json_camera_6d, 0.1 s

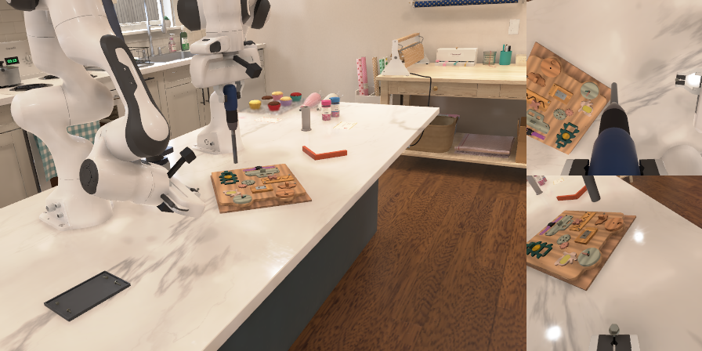R -174 44 1155, 64 15 76, 63 46 -62, 2. L -83 -200 1172, 7 94 34, -70 29 -65, 35. Camera 567, -6 -94 -35
{"right": {"position": [-0.174, 0.044, 1.155], "rotation": [0.442, -0.876, -0.195, 0.633, 0.458, -0.623], "gripper": 0.002}, "left": {"position": [-0.083, -0.200, 1.172], "rotation": [0.708, 0.196, -0.679, -0.703, 0.287, -0.651], "gripper": 0.035}}

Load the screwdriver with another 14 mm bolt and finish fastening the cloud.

{"right": {"position": [-0.139, 0.019, 1.179], "rotation": [0.222, -0.948, -0.228, 0.705, 0.317, -0.634], "gripper": 0.000}, "left": {"position": [-0.085, -0.200, 1.170], "rotation": [0.707, 0.194, -0.680, -0.704, 0.285, -0.651], "gripper": 0.025}}
